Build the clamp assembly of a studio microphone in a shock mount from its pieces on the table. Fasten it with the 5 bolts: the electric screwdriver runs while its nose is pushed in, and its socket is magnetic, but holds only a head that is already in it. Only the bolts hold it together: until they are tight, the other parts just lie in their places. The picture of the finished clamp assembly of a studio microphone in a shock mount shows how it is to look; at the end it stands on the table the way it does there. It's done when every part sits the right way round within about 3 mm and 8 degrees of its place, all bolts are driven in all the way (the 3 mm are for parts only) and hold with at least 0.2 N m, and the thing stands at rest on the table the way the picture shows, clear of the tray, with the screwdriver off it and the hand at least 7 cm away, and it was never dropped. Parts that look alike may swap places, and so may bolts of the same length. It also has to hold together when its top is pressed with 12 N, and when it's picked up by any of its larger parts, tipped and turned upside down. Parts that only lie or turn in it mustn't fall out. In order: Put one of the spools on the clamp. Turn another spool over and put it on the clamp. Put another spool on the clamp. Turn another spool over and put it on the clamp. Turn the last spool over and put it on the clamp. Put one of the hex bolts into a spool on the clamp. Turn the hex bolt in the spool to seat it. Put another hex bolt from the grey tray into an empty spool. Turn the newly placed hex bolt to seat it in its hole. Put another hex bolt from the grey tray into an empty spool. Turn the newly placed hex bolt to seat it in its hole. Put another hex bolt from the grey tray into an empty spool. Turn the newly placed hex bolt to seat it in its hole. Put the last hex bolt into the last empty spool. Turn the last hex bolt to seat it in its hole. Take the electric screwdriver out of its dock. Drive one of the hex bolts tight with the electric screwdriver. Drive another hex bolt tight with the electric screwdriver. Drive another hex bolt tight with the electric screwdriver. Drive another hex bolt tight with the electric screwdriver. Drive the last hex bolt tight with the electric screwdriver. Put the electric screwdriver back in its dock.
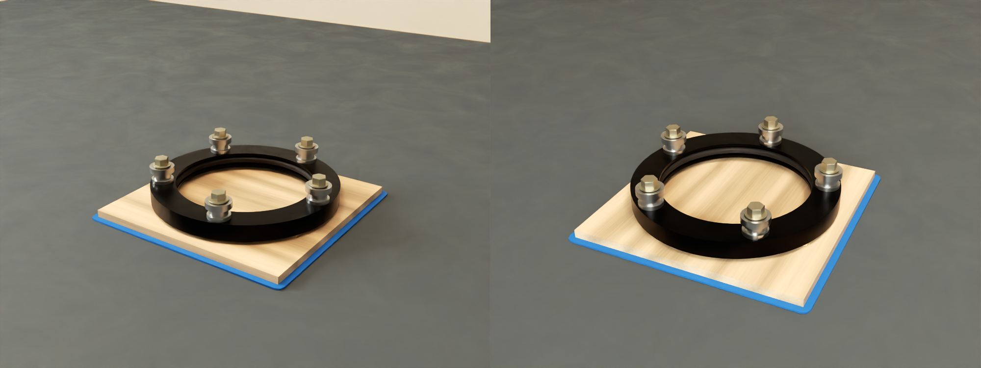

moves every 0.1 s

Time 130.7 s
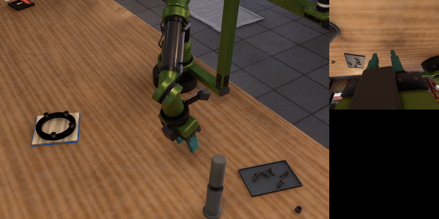C539 R519681430523594524427500569037e510591486

R543502475491474507500e507510489
R544502474490474506500e507513487
R546503474489473506500e509515486
R547503475488472505500e510516486
R548503477488472503505e510517486
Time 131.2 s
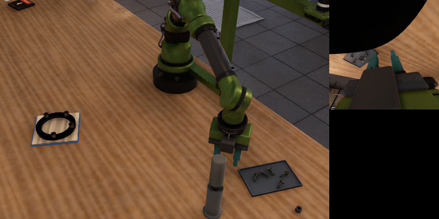C539 R544682416502599511403500524037e515598479

R548505476488472502500e510520485
R549508474487472501500e512524484
R548509472487472499500e512528483
R548508472487472498500e512530484
R546509474488473497500e512532485
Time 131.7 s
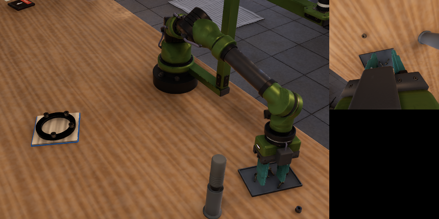C539 R570685402503599488404500473042e521612470

R544512477489475496500e512534486
R536516482492480496503
R526517487494485497500e508527492
R515514492496491498500
R505510496498496499500
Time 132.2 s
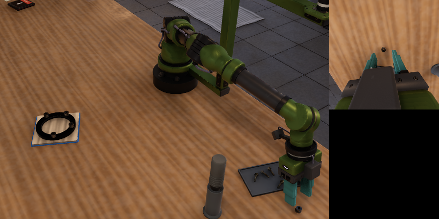C539 R585693395512597479415499447045e527627465

R502505499499499499495
hold
R500501500500500500500
hold
hold
hold
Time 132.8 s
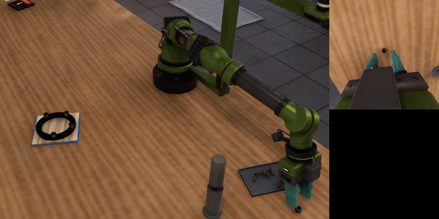C539 R585694395513597479415500447040e527628465

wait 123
R500501500500500500495
R500504501
R499508501500500500488
R499511500e496508497
R499512499500500500484
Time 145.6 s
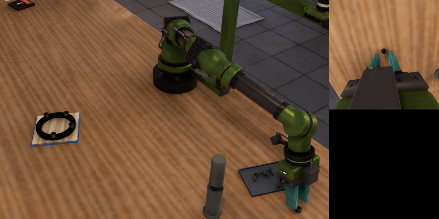C539 R585697395513597479415500447024e526629464

R500511499
R500508499
R501505501
R500503501
hold
